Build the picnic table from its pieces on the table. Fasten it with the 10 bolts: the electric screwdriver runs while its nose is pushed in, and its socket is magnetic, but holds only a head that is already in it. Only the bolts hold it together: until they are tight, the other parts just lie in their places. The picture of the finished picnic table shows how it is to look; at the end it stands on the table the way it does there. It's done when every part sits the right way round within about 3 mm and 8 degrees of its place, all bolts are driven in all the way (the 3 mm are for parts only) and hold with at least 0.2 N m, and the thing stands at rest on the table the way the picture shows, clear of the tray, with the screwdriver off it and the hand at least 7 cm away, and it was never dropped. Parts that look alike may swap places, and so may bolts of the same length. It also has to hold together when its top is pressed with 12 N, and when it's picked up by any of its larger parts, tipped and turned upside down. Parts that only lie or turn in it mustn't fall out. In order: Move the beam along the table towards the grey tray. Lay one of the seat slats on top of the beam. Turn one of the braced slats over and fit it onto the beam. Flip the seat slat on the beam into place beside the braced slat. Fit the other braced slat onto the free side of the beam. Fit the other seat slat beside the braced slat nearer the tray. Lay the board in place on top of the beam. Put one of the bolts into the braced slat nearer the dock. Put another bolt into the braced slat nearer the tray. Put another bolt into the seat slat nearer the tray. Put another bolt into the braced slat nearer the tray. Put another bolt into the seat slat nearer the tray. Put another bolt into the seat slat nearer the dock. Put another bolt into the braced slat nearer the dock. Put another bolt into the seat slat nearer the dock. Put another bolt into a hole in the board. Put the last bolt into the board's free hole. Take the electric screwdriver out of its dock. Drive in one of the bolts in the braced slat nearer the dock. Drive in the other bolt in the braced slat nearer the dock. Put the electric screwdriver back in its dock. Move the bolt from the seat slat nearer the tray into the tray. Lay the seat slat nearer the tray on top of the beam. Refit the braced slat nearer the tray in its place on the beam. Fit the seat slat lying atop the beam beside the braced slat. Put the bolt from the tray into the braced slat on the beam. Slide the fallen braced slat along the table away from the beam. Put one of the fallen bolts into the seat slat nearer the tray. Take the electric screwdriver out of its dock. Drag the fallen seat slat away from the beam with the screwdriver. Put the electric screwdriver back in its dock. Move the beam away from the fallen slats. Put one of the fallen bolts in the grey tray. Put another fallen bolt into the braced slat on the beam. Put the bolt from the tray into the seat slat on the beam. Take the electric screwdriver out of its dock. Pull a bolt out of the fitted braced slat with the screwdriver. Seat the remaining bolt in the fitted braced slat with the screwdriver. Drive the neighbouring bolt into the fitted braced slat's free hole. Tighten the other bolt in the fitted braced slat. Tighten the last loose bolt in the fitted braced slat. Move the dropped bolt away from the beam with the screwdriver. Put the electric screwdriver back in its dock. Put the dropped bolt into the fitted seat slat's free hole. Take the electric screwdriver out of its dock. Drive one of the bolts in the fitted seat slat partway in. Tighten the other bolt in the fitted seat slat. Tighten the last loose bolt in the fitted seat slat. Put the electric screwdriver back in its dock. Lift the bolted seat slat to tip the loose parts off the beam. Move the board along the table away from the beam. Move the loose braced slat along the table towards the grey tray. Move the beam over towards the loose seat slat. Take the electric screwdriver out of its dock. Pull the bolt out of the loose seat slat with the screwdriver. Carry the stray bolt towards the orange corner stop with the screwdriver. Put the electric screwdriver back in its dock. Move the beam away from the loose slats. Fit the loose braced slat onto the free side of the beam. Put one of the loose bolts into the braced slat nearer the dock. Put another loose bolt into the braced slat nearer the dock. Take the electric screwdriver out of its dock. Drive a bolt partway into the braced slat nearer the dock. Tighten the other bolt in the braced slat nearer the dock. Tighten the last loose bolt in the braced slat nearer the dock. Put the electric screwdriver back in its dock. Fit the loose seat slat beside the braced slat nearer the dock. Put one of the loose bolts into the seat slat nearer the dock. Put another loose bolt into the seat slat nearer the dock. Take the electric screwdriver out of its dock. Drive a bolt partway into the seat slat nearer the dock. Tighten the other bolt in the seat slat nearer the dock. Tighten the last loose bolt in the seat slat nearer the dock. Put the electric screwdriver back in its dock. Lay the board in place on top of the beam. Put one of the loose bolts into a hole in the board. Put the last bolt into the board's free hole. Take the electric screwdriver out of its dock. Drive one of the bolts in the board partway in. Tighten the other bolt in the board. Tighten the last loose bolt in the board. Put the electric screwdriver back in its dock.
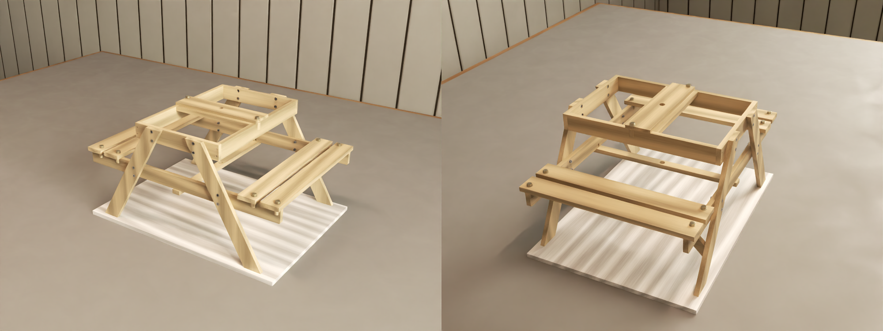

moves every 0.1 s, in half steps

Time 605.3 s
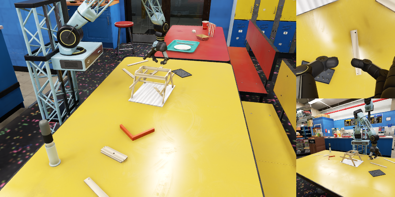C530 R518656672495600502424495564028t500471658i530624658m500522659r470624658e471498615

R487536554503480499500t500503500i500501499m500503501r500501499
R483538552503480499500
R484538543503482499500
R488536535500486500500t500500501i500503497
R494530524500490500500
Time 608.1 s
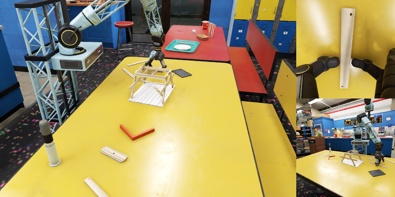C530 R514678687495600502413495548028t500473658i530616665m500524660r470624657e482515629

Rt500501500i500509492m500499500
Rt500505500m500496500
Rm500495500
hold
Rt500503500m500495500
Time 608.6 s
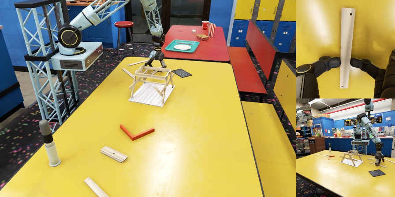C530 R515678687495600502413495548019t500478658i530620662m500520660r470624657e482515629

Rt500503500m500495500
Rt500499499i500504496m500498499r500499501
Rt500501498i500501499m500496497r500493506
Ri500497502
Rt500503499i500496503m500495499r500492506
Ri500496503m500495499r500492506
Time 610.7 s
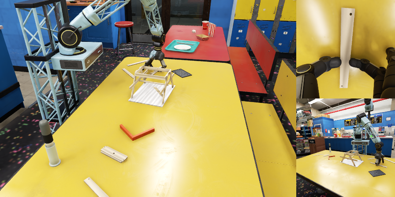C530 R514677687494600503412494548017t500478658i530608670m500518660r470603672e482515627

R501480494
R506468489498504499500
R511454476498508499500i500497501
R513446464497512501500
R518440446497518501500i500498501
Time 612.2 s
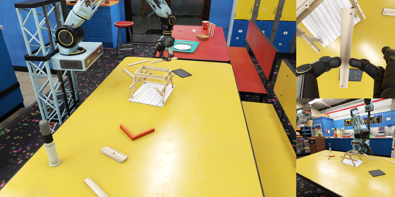C530 R527637639494600499449498586017t500478658i530600674m500518660r470600673e460487598

R510458410498530499500
R508462409498532499500
R506466408500532500500
R504476404500532500500
R500482402500534500500
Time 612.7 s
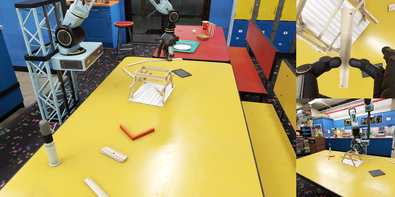C530 R529627612495600501479498598017t500478658i530600674m500518660r470600673e451481589

R495488404500534500500
R490492404501536498500
R487500405501536498500
R485504406502536496500
R484510407502536496500
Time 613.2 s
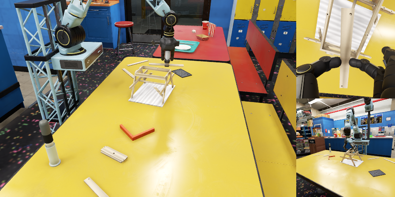C530 R527626586498600504514496599017t500478658i530600674m500518660r470600673e444478581

R482514411502536496500
R483520425502530496500
R485524442502522496500
R490528463501514498500e508508489
R496530482500508500500
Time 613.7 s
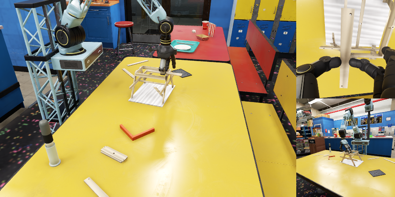C530 R523632571501600506534494594017t500478658i530600674m500518660r470600673e443479574

R500524496
R498516499
hold
hold
hold
hold
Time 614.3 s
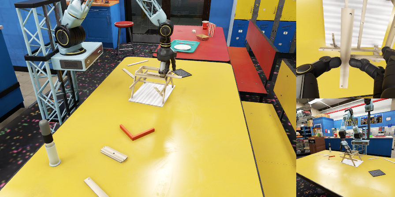C530 R523635570501600506535494593017t500478658i530600674m500518660r470600673e445480574

hold
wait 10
R501500498
R501504498501500498500
R500508500
R500508500
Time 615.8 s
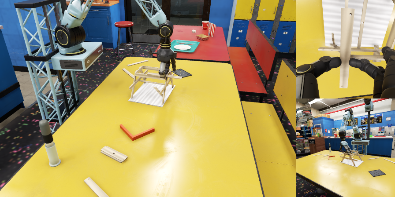C530 R523636570502600506535494593017t500478658i530600674m500518660r470600673e445481573

R500508500
hold
hold
R500502500
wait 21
Rm500496498
Rt500501499m500498499
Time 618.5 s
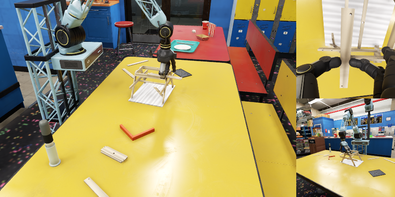C530 R523637570502600506535494593017t500478658i530600674m500518660r470600673e446481573

Rt500499500m500501500
hold
Rm500501500
Rt500498500m500502500
Rt500497500m500503500
Rt500495500m500505500
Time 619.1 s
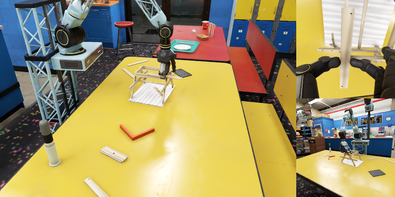C530 R523637570502600506535494593021t500476658i530600674m500520660r470600673e446481573

Ri500512493r500512493
Rt500498500i500516490m500503500r500515491
Ri500518488r500516490
R500492500i500514490r500513491
R500482500500502500500i500509493r500510492
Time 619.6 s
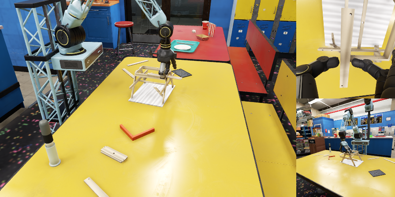C530 R523636570502600506535494593029t500473658i530621660m500525660r470620661e446481573

R497472494500504500500i500505496
R496464486500508500500t500501500i500502498
R487468468502518501500r500503497
R478480447502530501500i500500499r500503497
R471498428501544503500i500503497
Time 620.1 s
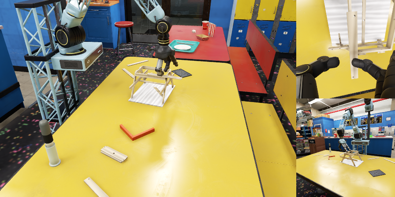C530 R521629563503600507548493587028t500473658i530621660m500525660r470620661e440477573

R466512411503552504500i500503497
R464518406503556504500i500503497r500503497
R463520403503558504500i500503497r500503497
R464520406501558503500i500503497r500506494
R464520406501556503500i500503497
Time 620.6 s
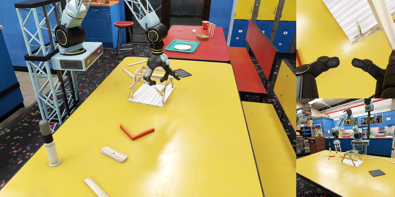C530 R510634536503600507589494546028t500473658i530619662m500525660r470618663e439479566

R463520408501556503500
R462520409501556503500i500503497
R463520412500554504500i500503497
R462522414500554504500i500503497
R463524412501556503500
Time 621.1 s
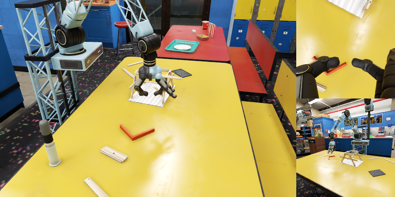C530 R501639514503600507600497500028t500473658i530616664m500525660r470619662e440483558

R463522408499554502500i500505496
R461520407498554504500i500506495
R460520409498554504500
R463522408498554504500i500505496
R466522407498554504500i500505496
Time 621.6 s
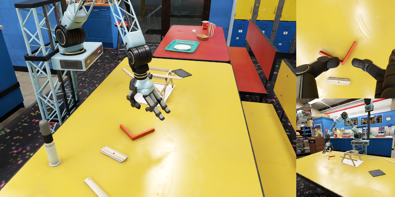C530 R490646486503600505584500446028t500473658i530619662m500525660r470619662e443491548

R466522407499554502500i500505496
R464520406499552502500i500504496e519538465
R461520407498552504500
R463520408496552503500i500503497
R463518408496552503500i500505496
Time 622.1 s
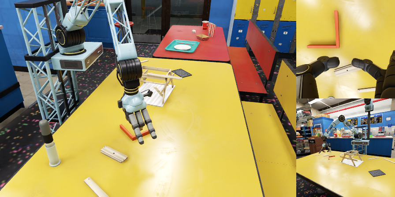C530 R482651463502600503551501414028t500473658i530621660m500525660r470619662e448501538

R462518405496552503500
R466518407497550501500i500503497
R468520408497550501500
R463518408496550503500
R464518406496550503500
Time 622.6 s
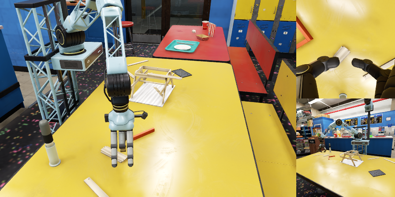C530 R471657435500600500500500400028t500473658i530625657m500525660r470619662e451516526

R462520405496550503500
R461522407495550502500
R462524409495548502500
R463524412495548502500
R463524412495546502500
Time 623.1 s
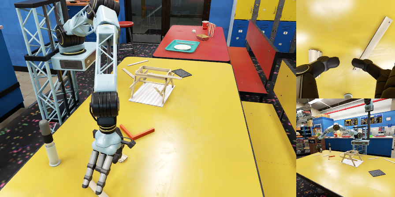C530 R461663410497600498455497411028t500473658i530625657m500525660r470619662e450535512

R464520410496546500500
R469520422496540500500
R473524436496532500500
R483522459496520500500
R491516479497510501500
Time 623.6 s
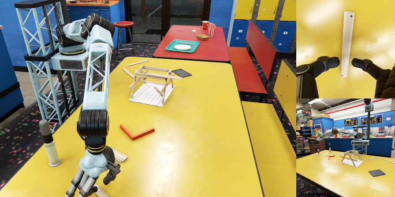C530 R454668393496600497431495428028t500473658i530625657m500525660r470619662e444553501

R498508492497504501500
hold
hold
hold
hold
hold
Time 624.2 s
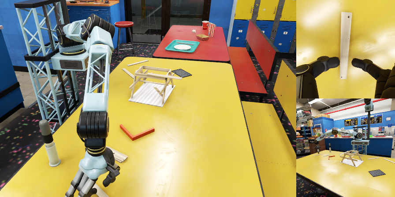C530 R454669392495600496430494429028t500473658i530625657m500525660r470619662e444555501

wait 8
R500508500
R500520500501502498500
R502532501
R502534501
R502526501
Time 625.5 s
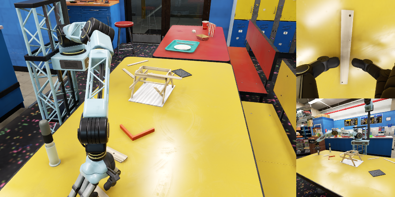C530 R454675392496600497429495430028t500473658i530625657m500525660r470619662e444558499

R500516500
R497508501
hold
R500498500
hold
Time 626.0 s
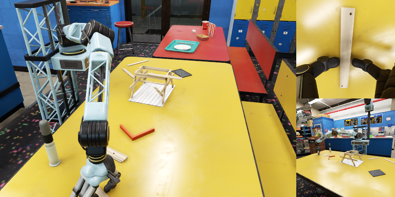C530 R454678393496600497429495430028t500473658i530625657m500525660r470619662e444560499

Rt500502500m500497500
Rt500505500m500495500
hold
Rm500495500
Rt500503500m500495500
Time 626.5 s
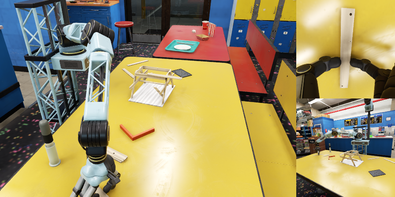C530 R454678392496600497429495430020t500477658i530625657m500520660r470619662e444560499

Rt500503500
Rt500499499i500499501m500499499
Rt500501498i500495504m500496497r500503497
Ri500493506m500495497r500499501
Rt500503499i500493506m500495498r500496503
Ri500492506r500496503
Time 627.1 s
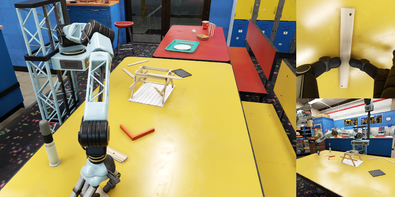C530 R454678392496600497429495430018t500477657i530619662m500518660r470616664e444560499

Ri500492506r500496503
Ri500492506r500495504
Ri500492505r500495503
Ri500492505r500498502
Rr500499500
